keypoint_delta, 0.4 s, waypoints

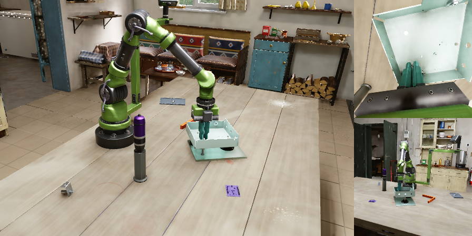R 122 513 983, 1 100 -4, 98 -1 18, 6. Camera 1361, 2 41 91, 100 -4 0

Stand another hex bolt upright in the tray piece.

R500511500506500501494500499
